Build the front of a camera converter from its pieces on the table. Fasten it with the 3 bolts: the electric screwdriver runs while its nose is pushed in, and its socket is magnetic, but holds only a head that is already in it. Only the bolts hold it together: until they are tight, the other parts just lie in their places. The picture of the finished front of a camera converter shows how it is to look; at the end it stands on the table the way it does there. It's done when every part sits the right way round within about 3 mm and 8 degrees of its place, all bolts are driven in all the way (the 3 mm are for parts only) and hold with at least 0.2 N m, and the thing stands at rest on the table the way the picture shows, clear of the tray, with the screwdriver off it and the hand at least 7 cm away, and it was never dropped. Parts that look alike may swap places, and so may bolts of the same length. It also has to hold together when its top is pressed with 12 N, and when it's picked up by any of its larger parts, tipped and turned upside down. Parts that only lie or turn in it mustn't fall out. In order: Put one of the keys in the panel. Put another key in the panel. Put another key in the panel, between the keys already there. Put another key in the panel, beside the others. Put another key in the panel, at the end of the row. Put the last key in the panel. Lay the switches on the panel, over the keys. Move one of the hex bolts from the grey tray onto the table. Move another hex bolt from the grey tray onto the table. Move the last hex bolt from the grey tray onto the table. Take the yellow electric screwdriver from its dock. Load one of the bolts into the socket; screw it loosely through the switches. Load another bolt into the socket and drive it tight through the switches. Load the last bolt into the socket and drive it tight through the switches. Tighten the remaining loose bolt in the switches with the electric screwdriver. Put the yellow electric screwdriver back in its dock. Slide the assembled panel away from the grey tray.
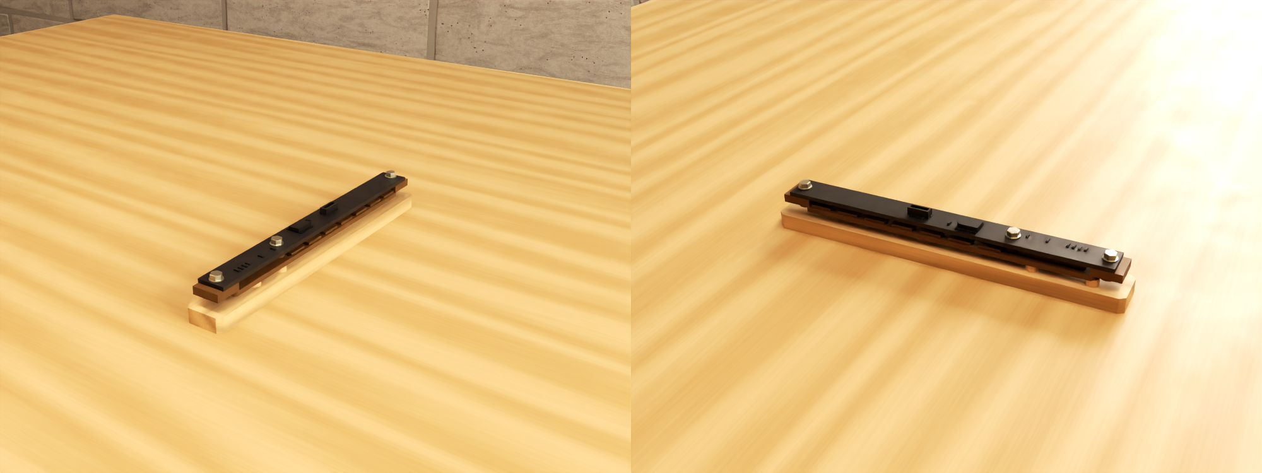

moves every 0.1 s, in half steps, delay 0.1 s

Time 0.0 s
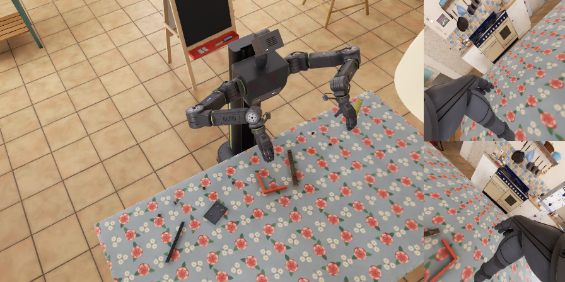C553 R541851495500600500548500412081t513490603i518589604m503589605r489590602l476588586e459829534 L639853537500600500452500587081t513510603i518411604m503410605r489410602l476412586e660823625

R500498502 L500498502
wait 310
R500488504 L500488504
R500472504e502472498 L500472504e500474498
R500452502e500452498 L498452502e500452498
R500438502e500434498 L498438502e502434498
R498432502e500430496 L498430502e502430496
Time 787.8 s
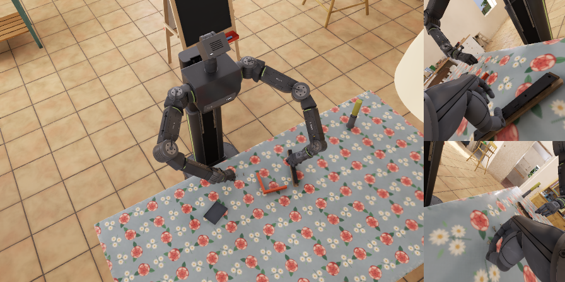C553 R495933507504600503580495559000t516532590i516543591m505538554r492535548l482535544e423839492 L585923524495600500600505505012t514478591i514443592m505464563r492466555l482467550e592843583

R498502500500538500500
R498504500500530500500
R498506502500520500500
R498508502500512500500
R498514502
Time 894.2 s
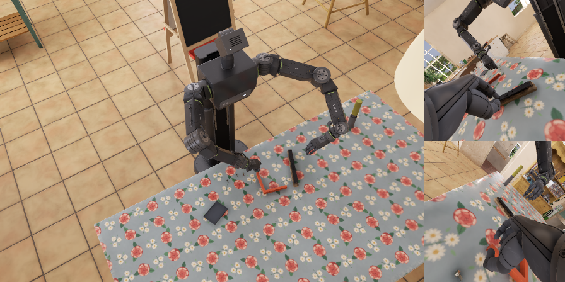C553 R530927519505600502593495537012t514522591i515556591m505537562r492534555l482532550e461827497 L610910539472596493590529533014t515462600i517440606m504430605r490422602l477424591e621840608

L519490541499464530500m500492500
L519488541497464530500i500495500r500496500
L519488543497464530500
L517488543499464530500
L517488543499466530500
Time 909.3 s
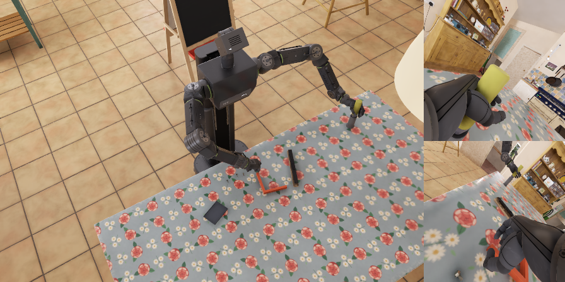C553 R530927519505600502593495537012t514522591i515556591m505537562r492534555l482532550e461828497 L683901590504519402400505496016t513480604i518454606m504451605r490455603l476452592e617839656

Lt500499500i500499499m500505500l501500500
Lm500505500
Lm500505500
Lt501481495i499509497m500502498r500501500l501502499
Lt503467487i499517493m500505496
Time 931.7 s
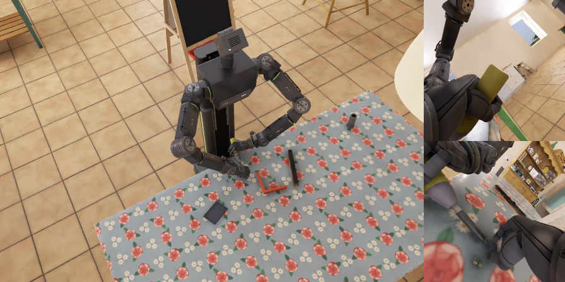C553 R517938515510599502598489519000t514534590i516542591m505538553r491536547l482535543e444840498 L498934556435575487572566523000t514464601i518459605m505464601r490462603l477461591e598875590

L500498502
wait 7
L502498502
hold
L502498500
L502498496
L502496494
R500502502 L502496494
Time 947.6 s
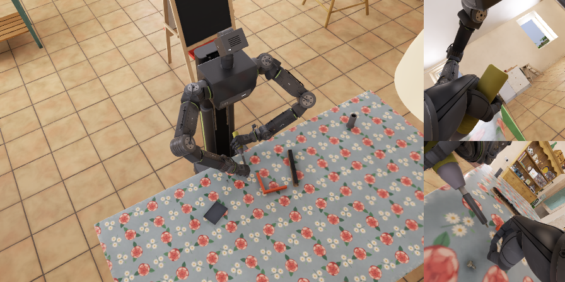C553 R517934515510599502598489519000t514533590i516541591m505538553r491536547l481535543e444836498 L503922559431571489565569532000t514464601i518459605m505464601r490462603l477461591e605870596

L574464492525476523500
L578460493525476525500
L578456489525476525500
L578456489525474525500e531460543
L578456489527474525500
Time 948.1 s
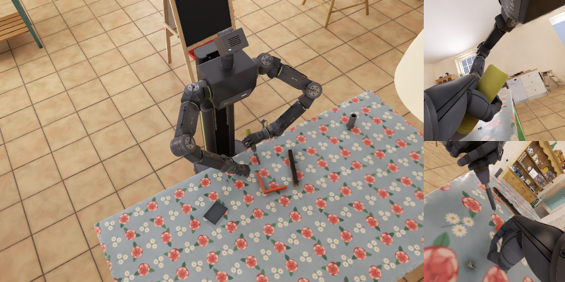C553 R517934515510599502598490519000t514533590i516541591m505538553r491536547l481535543e444836498 L519914556421560488545570556000t514464601i518459605m505464601r490462603l477461591e613863607

L578458491527474525500
L576460491527474525500
L576462493525476525500
L576460493525476525500
L576460493525474525500
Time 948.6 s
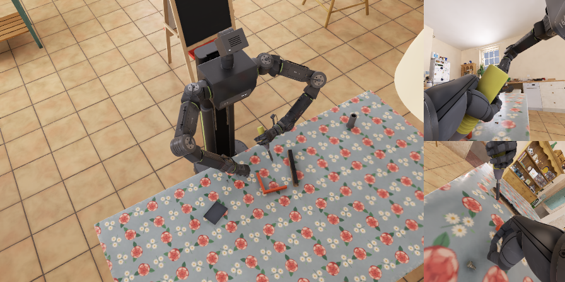C553 R517934515510599502598490519000t514533590i516541591m505538553r491536547l481535543e444836498 L537904554413547483518562576000t514464601i518459605m505464601r490462603l477461591e619854618

L576458491527474525500
L574458490527474525500
L572458490527476525500
L572460492525474525500
L572460492525474525500
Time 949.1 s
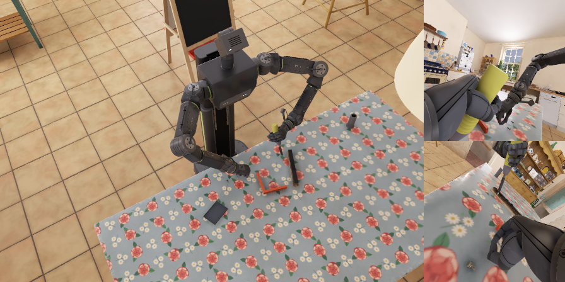C553 R517934515510599502598490519000t514533590i516541591m505538553r491536547l481535543e444836498 L554895551410534474491545589000t514464601i518459605m505464601r490462603l477461591e621847629

L574458494525474525500
L574458494527476525500
L572462492525476525500
L562474490523476523500
L546490490517482517500
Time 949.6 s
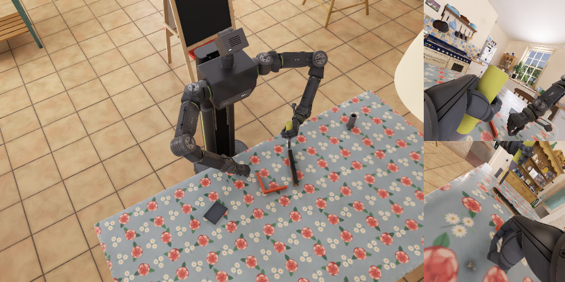C553 R517934515510599502598490519000t514533590i516541591m505538553r491536547l481535543e444836498 L570887549410523462467522592000t514464601i518459605m505464601r490462603l477461591e621840641

L524512489512490508500
L508518490
hold
L498504500
hold
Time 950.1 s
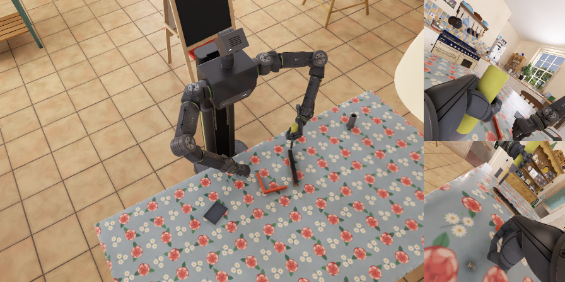C553 R517934515510599502598490519000t514533590i516541591m505538553r491536547l481535543e444836498 L575888546411520458460514591000t514464601i518459605m505464601r490462603l477461591e621839641

hold
hold
hold
hold
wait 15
R500490502
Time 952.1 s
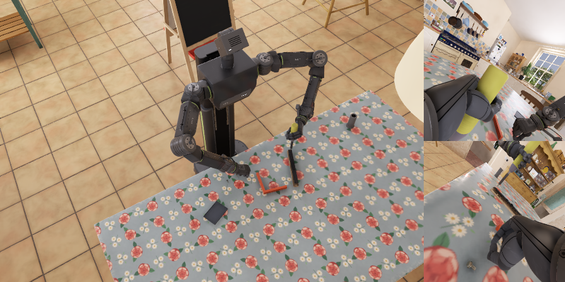C553 R517934515510599502598490519000t514533590i516541591m505538553r491536547l481535543e444836498 L575889546411520458460514591000t514464601i518459605m505464601r490462603l477461591e621840641

R504474504
R522464513500506498500
R547466526500518498500
R571474538500530498500e590478497
R590482549500538498500e600500501 Le500502500
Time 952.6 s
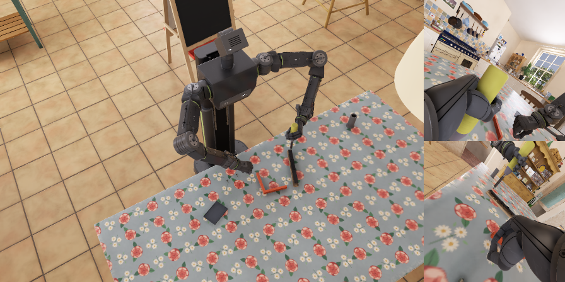C553 R523928518511599502599489513000t514533590i516541591m505538553r491536547l481535543e448831497 L575888546411520458460514591000t514464601i518459605m505464601r490462603l477461591e621840641

R598488553498542498500e596526507
R604492553498542498500e588548511 Le500506502
R606492554498542498500e577566517
R606496554500542498500e581576525
R606494556500542498500
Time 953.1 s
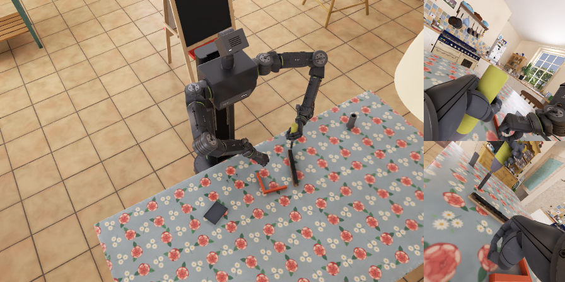C553 R546926528512599498598488482000t514533590i516541591m505538553r491536547l481535543e469836498 L575889546411520458460514591000t514464601i518459605m505464601r490462603l477461591e621840641

R608494560498542496500e589580547
R602496557498540496500e574592554 Le500502500
R586504551498536496500
R561516536500526496500
R535526519500516496500
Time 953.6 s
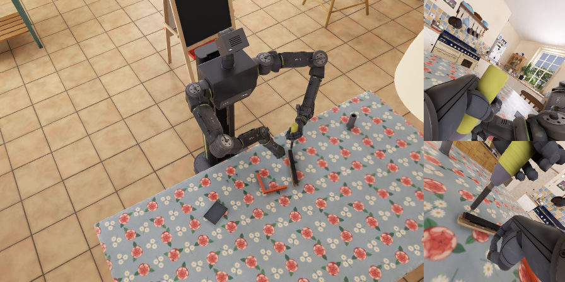C553 R568926540511599494588487454000t514533590i516541591m505538553r491536547l481535543e487853508 L575889546411520458460514591000t514464601i518459605m505464601r490462603l477461591e621840641

R514526506
R502516502 L496498500
hold
hold
hold
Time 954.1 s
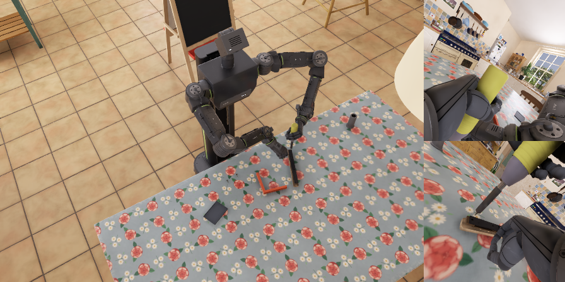C553 R571930541512599493586486450000t514533590i516541591m505538553r491536547l481535543e491859512 L575889546411520458460514591000t514464601i518459605m505464601r490462603l477461591e621840641

hold
hold
hold
hold
hold
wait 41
